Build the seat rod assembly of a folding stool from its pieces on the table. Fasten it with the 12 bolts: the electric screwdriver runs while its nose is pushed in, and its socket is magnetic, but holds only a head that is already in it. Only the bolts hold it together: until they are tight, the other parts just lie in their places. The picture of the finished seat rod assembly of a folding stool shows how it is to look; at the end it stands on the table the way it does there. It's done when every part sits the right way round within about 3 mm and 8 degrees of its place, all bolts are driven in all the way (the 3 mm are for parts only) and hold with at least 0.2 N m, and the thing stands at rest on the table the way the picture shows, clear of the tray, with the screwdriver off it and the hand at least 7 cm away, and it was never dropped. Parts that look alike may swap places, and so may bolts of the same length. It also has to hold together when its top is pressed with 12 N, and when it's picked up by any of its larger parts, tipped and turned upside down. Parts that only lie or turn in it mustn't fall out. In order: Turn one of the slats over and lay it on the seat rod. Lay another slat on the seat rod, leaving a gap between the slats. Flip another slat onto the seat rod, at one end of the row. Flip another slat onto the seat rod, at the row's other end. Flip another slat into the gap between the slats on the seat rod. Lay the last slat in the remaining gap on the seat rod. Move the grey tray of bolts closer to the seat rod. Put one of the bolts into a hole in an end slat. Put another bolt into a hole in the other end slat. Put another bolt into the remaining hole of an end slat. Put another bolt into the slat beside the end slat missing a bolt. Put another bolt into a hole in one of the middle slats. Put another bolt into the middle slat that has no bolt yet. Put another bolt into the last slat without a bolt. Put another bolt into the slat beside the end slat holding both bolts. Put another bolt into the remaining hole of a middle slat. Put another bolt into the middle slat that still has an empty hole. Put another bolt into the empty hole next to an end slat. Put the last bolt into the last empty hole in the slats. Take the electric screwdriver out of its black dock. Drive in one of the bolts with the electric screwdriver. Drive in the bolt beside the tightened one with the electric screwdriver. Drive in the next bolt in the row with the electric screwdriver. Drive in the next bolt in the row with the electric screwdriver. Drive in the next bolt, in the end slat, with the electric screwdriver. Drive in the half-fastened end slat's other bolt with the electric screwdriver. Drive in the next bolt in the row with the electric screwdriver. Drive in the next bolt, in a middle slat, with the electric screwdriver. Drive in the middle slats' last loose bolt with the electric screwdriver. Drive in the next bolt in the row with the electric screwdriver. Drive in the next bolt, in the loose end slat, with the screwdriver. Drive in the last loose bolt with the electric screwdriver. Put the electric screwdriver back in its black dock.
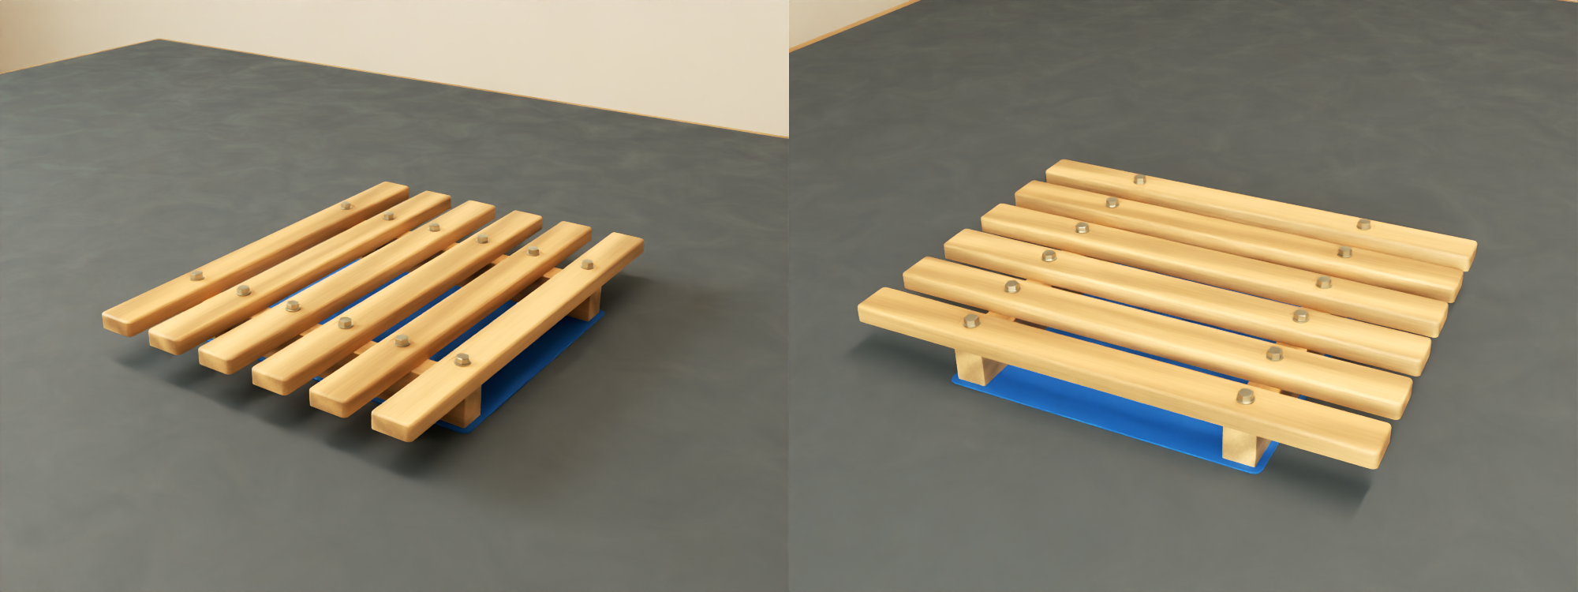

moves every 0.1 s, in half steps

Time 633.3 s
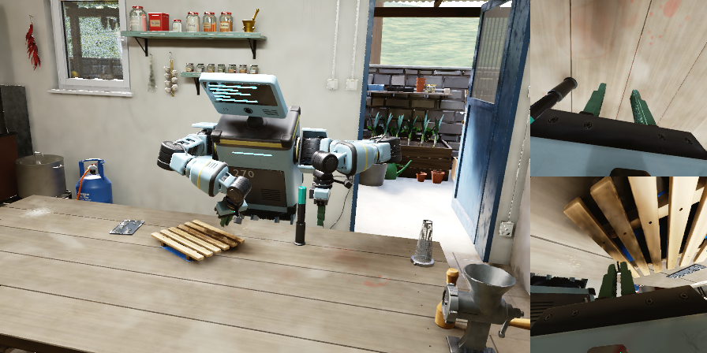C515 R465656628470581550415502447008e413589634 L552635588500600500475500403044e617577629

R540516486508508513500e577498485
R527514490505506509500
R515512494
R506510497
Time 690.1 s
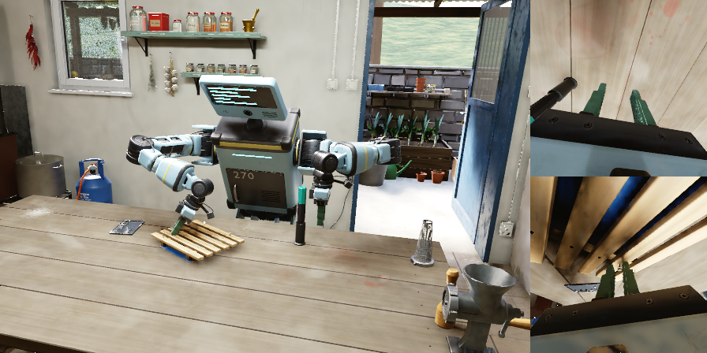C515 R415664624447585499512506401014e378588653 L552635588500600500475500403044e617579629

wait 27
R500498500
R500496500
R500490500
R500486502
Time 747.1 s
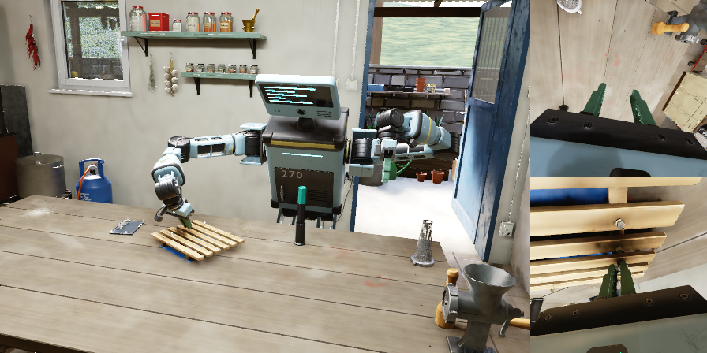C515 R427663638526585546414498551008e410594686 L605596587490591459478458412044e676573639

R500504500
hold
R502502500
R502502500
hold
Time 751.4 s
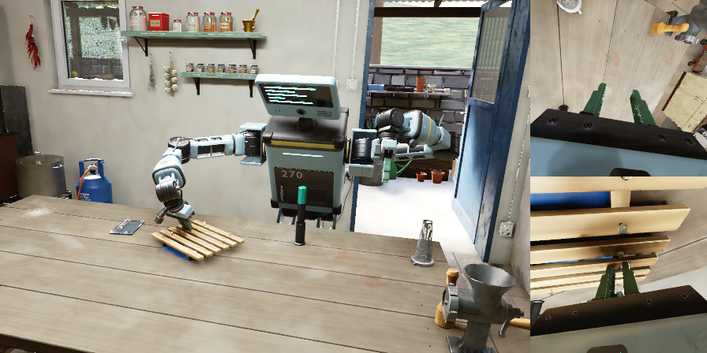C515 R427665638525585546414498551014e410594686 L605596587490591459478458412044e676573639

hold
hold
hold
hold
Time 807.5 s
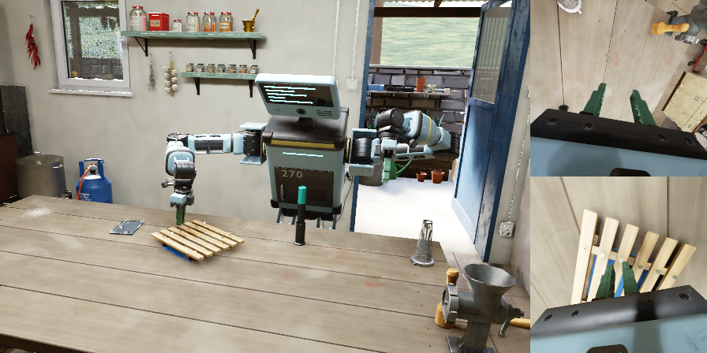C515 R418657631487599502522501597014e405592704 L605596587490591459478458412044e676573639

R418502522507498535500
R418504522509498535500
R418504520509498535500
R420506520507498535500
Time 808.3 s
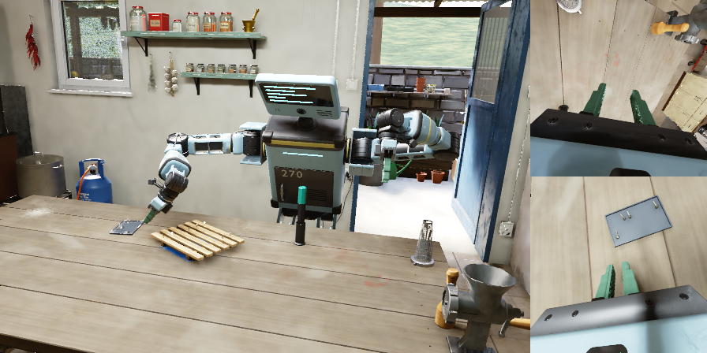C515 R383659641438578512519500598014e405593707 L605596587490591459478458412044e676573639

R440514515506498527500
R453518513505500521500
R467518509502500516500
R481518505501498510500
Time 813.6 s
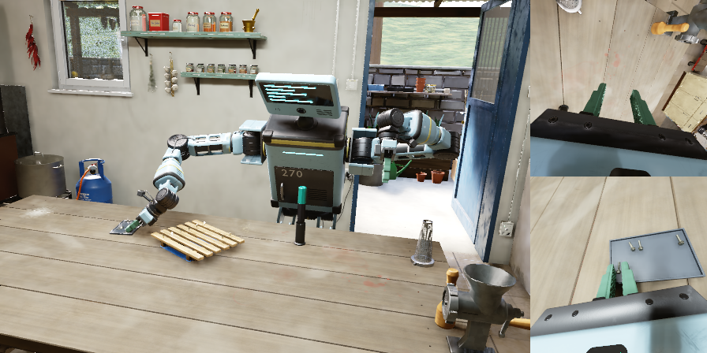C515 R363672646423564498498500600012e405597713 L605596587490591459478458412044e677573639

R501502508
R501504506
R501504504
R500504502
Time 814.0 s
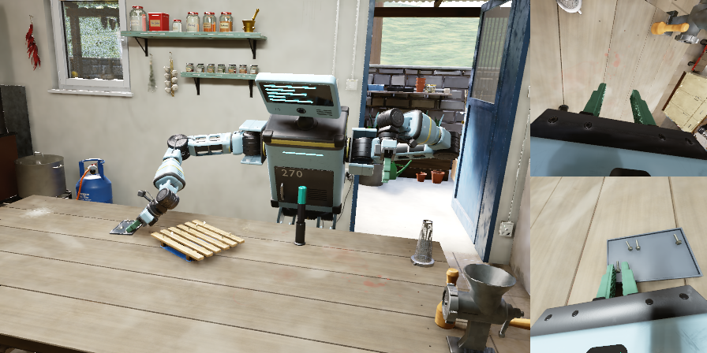C515 R363672648423564498498500600012e404597714 L605596587490591459478458412044e677573639

R500504502
R500504500
hold
hold
R500502500502500498488
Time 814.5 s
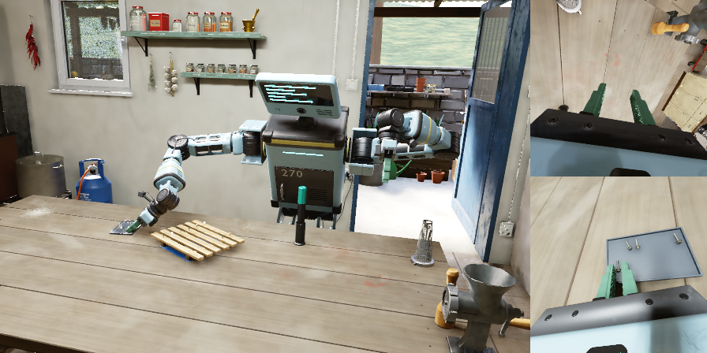C515 R363673648423564499498500600012e404597714 L605596587490591459478458412044e677573639

hold
R500502500500500500500
hold
hold
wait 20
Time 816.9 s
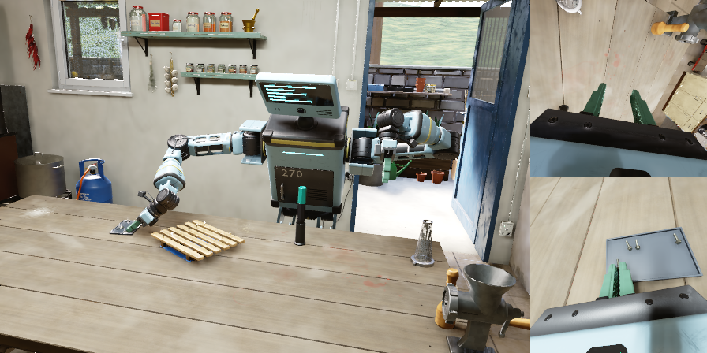C515 R363673648423564499498500600006e405597714 L605596587490591459478458412044e677573639

R500502500500500500515
R500502500500500500508
hold
hold
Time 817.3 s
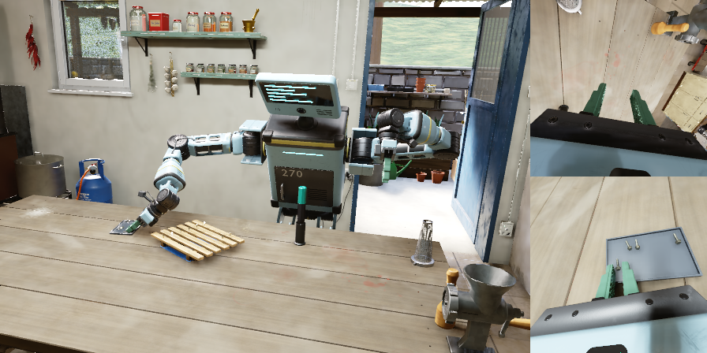C515 R363673648423563499498500600014e405597714 L605596587490591459478458412044e677573639

hold
R500500500
R500496500
R500490500
R500484500500500498500
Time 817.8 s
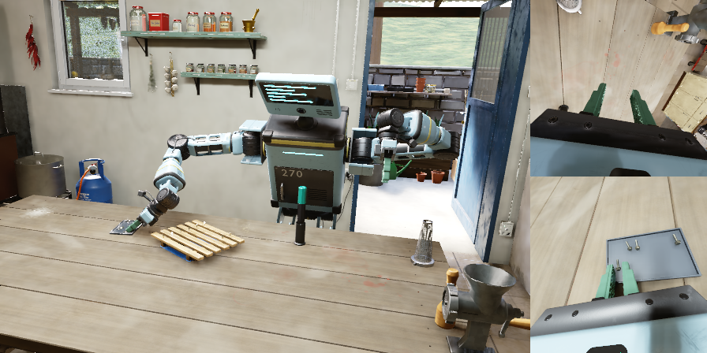C515 R363672648423564499498500600014e404597715 L605596587490591459478458412044e677573639

R507476503499502496500
R515470506499502492500
R527466508498504486500
R538462512497506480500
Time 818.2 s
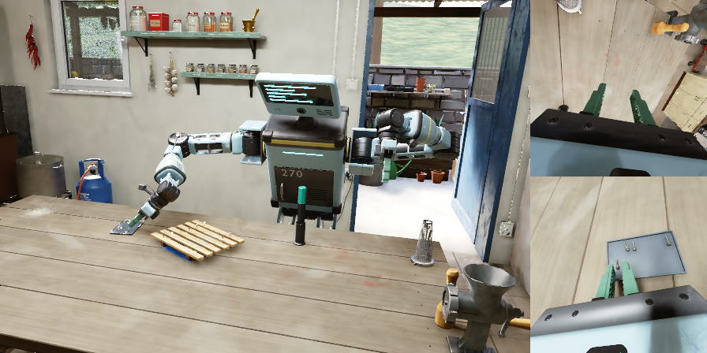C515 R366665649427569499500501600014e404595719 L605596587490591459478458412044e676573639

R549460519498506474500
R558456524498508470500
R563456527497510468500
R567456528497510466500
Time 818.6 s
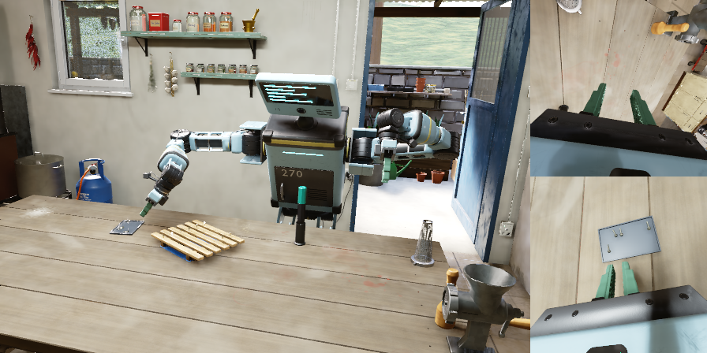C515 R379656654444583501506503600014e405592728 L605596587490591459478458412044e677573639

R571456528497512466500e505502536
R573458528497512466500
R575458529497510464500
R575458529497510464500
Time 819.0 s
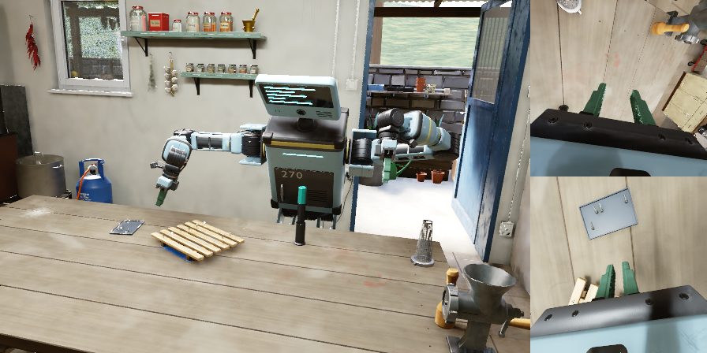C515 R395646660467594502515503599014e406592736 L605596587490591459478458412044e676574638

R573462530497510466500e506506527
R571464526497510468500 Le500498502
R562468523498508470500
R553474518498506476500e504508516
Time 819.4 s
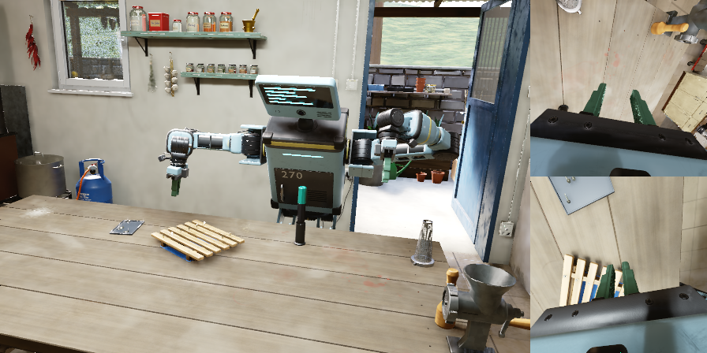C515 R410638666490600501522502598014e408592742 L605596587490591459478458412044e676573639

R538484512499506482500
R526490508500504488500
R513494504
hold
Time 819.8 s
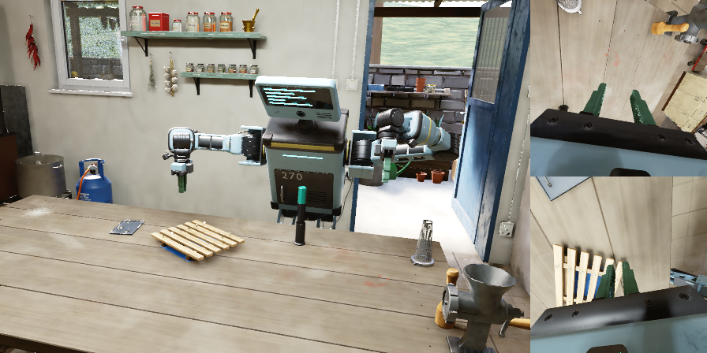C515 R416635668499600500525500597014e409594743 L605596587490591459478458412044e676574638

R500500500
hold
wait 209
R500498500
R500494500
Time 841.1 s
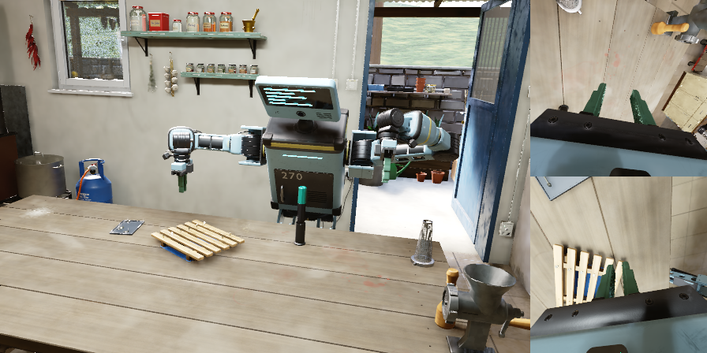C515 R416635668499600501525500597014e409594743 L605596587490591459478458412044e676574638

R500488500
R500482502
R498478500
R493476497500500502500
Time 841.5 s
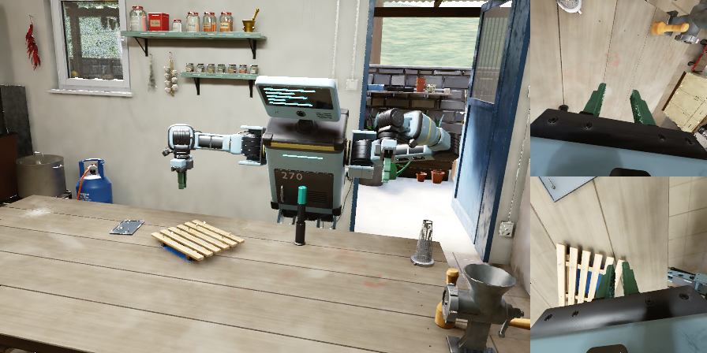C515 R416631668499600500525500597014e408593743 L605596587490591459478458412044e676574638

R487482492501498508500
R478492489502496514500
R467502485503494518500
R459514480502492524500
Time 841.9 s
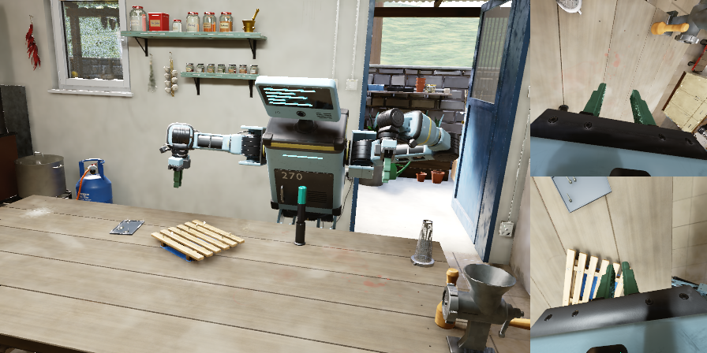C515 R410630665488599502521501598014e407593739 L605596587490591459478458412044e676574638

R454526475502492528500
R451532471503492532500
R449536469503490534500
R449538471503490534500
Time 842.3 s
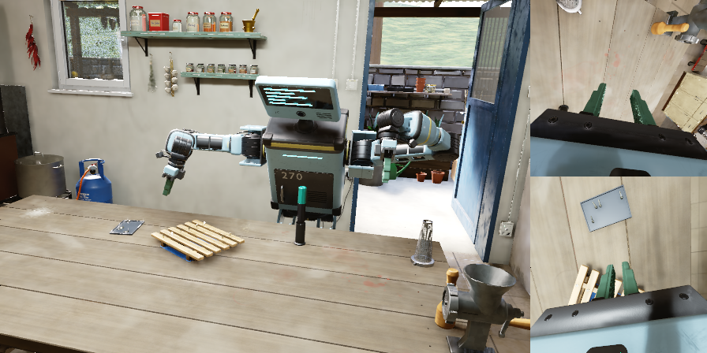C515 R399637659464593502514503599014e406592734 L605596587490591459478458412044e676574638

R449538473503490534500
R448538475503490534500
R450540475503490534500
R452542475503490534500
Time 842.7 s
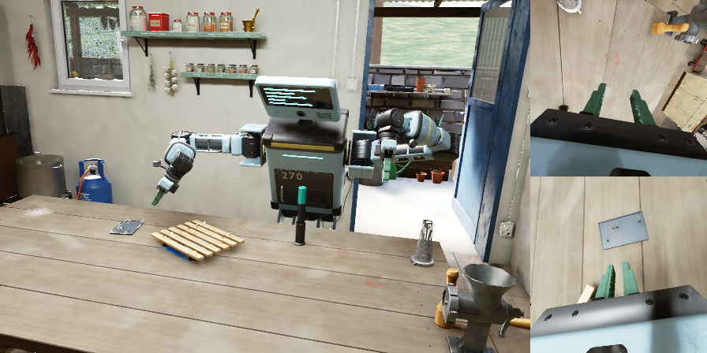C515 R388646653442581502506502600014e405594729 L605596587490591459478458412044e676574638

R456542476503490532500
R461542480502492528500
R465538483502492524500
R474534486503494520500
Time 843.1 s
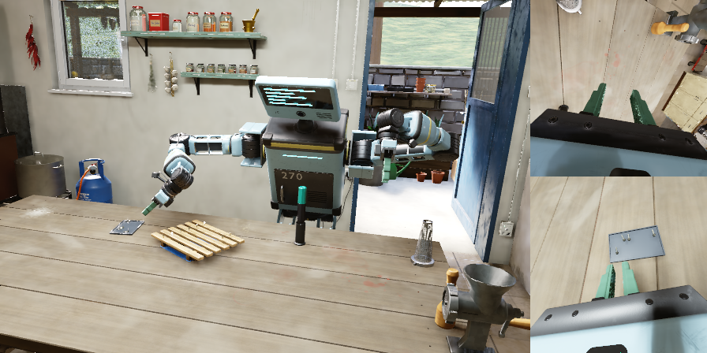C515 R379655649427568499499500600014e404596723 L605596587490591459478458412044e676574638

R482530490502496514500
R489524494499498508500
R493516497
R498510498
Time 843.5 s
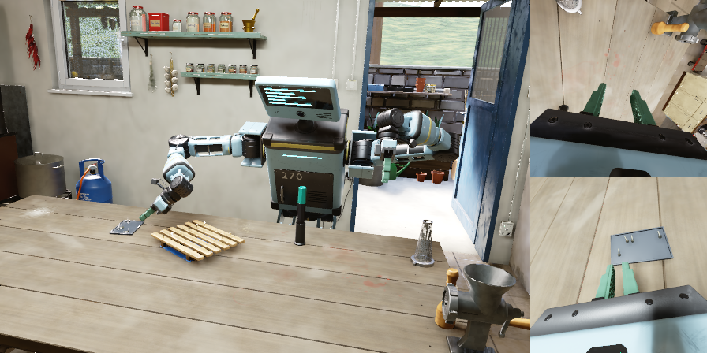C515 R377659648423564498498500600014e404598720 L605596587490591459478458412044e676574638

R500506500
hold
hold
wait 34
R496504501
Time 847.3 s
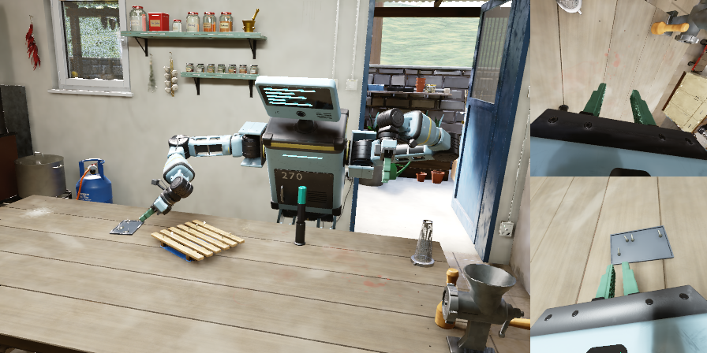C515 R377660648423564498498500600014e404598720 L605596587490591459478458412044e676574638

R490508499
R482514499
R476518500
R472522500500502500500
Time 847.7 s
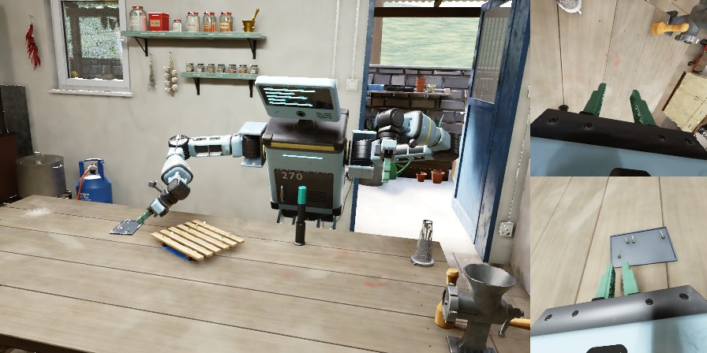C515 R373663648423564499498500600014e404599719 L605596587490591459478458412044e676574638

R469524498e500498488
R467524499
R467524499500502500500
R472524500
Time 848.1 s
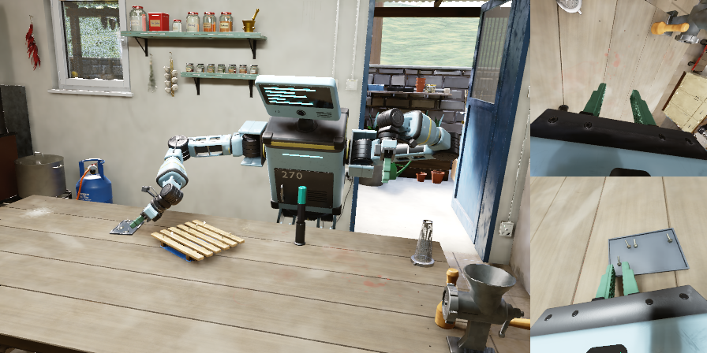C515 R366668648423564500500500600014e404599717 L605596587490591459478458412044e676574639

R476518500
R482518501
R488516500
R492510499
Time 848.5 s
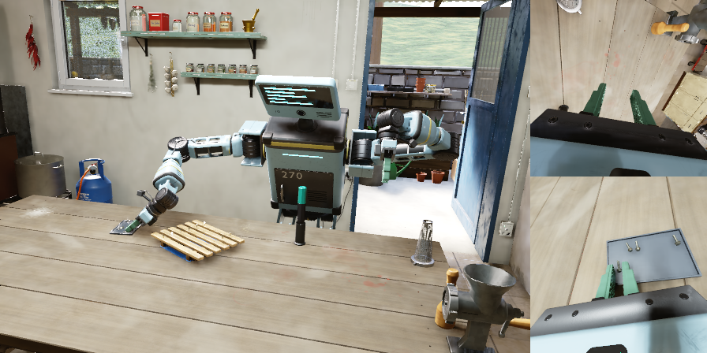C515 R362672648423564500500500600014e404600715 L605596587490591459478458412044e676574639

R496506499
hold
hold
R500502500500500500486
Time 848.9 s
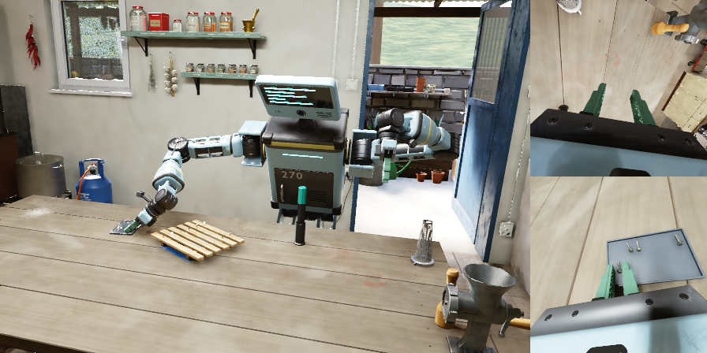C515 R361673647423564500500500600013e405601715 L605596587490591459478458412044e676574639

hold
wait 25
R498498500
R498490500
R500480500
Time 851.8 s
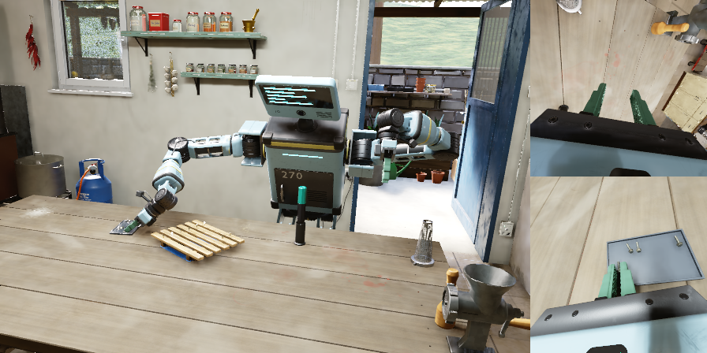C515 R361672647423564500500500600008e404600715 L605596587490591459478458412044e676574639

R504474499
R508470497499500496500
R515468494501500492500
R529470490502500488500
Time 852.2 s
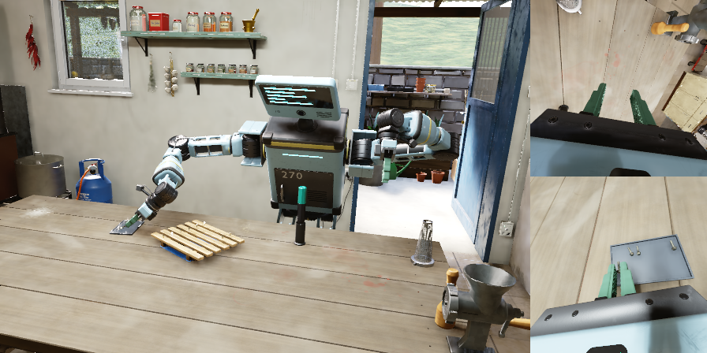C515 R363665647425566500500500600008e404598717 L605596587490591459478458412044e676574639

R544472483501500482500
R558476479500500474500
R567480476500500470500
R574484471501498465500
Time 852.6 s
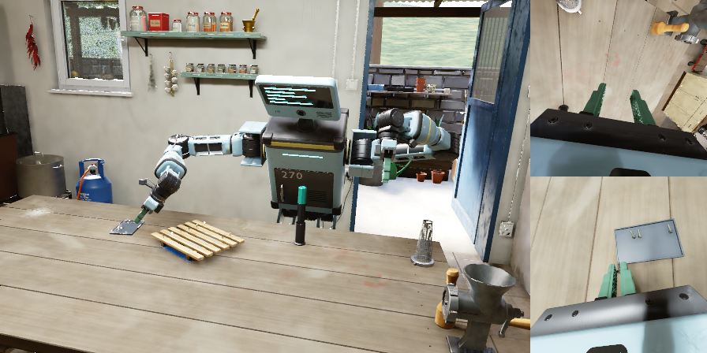C515 R375660642438579500500500600008e404597717 L605596587490591459478458412044e676574639

R578486468501498464500
R578490468501500464500e500490474
R580492468501500464500
R582492466501498464500
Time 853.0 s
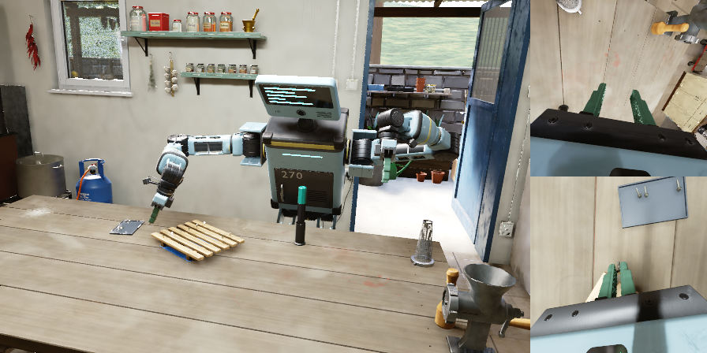C515 R393657635462593500499500600008e404595711 L605596587490591459478458412044e676573639

R584494465501498464500
R584494467501500464500
R584494469501500464500e503496467
R582494470501498465500
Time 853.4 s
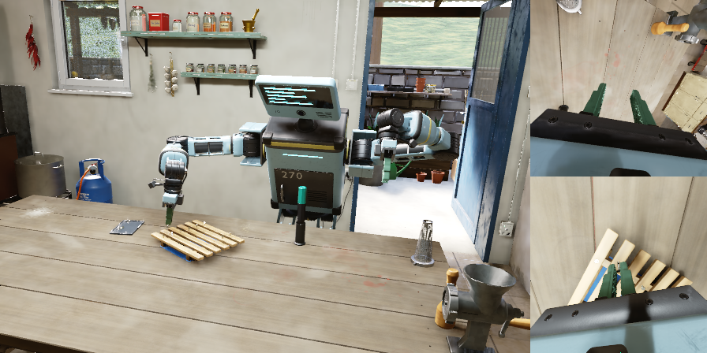C515 R412656628489599500498500600008e405595704 L605596587490591459478458412044e676574639

R582492470499498464500
R582494470499498464500
R582498470501498464500
R582498470501500464500
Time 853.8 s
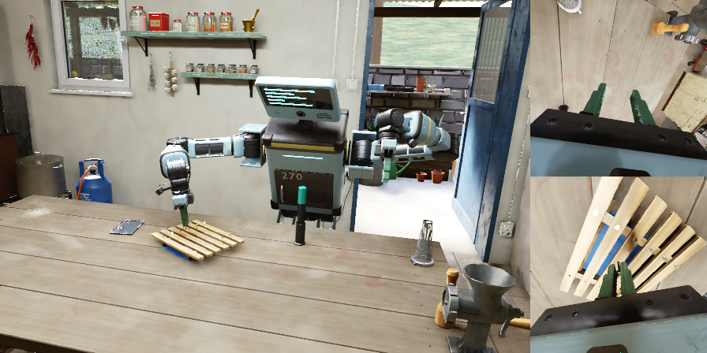C515 R430655621517599500496501600008e406597697 L605596587490591459478458412044e676574638

R581500472501500465500e509508468
R579502472499498466500
R575504473499498468500
R559510477500500474500
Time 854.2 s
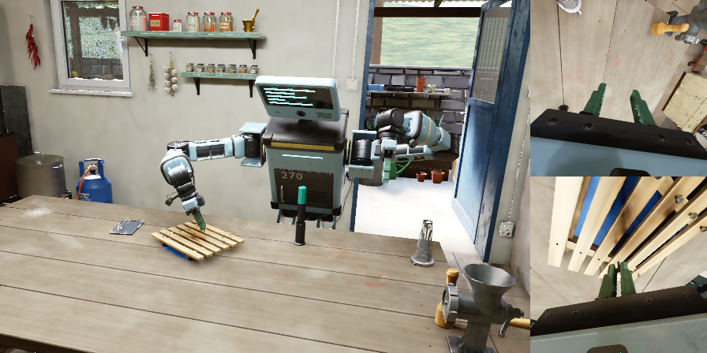C515 R448655615541591501496501600008e409599689 L605596587490591459478458412044e676574638

R546512481501500480500
R532512487500500484500
R521512493499500490500
R510510497
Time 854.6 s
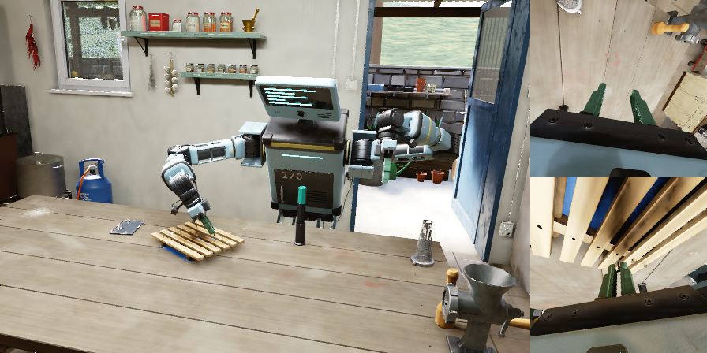C515 R456658612552585501496502600008e410603686 L605596587490591459478458412044e676574638

R502508500
hold
hold
hold
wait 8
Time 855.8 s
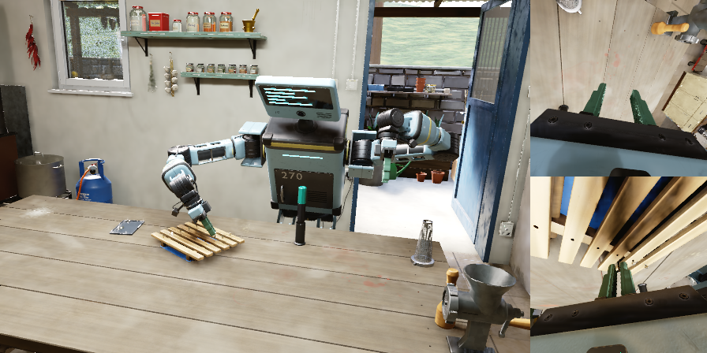C515 R456659612552585500496502600008e410603686 L605596587490591459478458412044e676574638

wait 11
R500502500
R500508500
R500516502
R500516502
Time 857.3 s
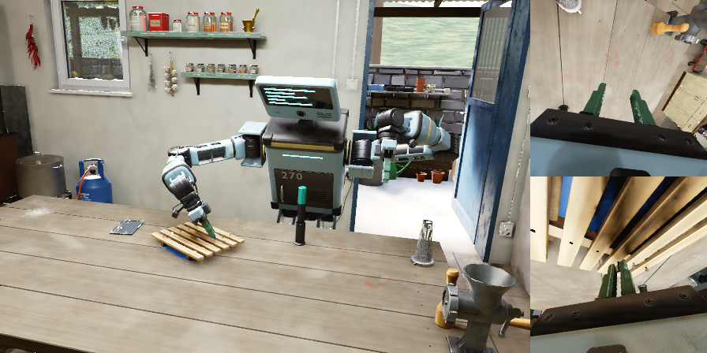C515 R456661612552585501496502600008e411604686 L605596587490591459478458412044e676574638

R500514500
R500510498
hold
R500504500
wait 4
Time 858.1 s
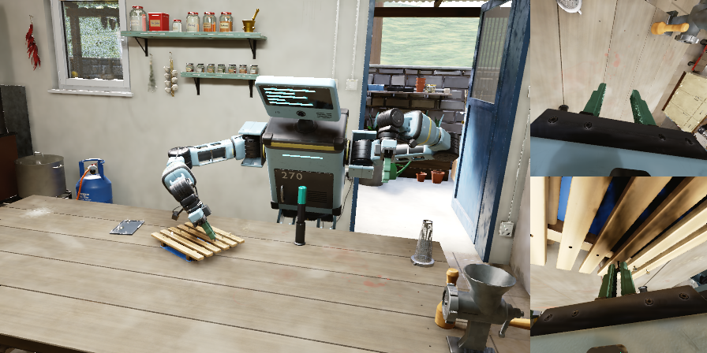C515 R456662612553585500496502600008e411605686 L605596587490591459478458412044e676574638

hold
hold
hold
hold
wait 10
